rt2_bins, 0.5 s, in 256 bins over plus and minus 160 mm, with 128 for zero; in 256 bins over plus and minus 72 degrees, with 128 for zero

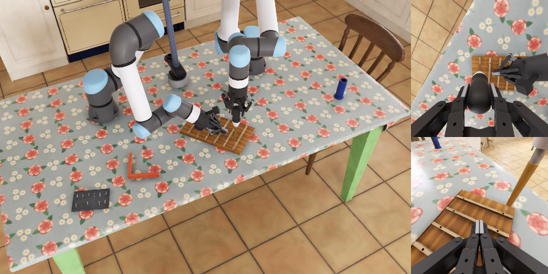R 470 30 817, 36 72 -60, 90 -44 0, 0. L 546 54 992, 1 0 -100, -79 -62 -1, 36. Camera 1603 -565 2151, -62 28 -73, 42 91 -1

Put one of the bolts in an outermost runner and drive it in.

0 124 129 112 125 130 122 255 128 128 120 128 128 128 176
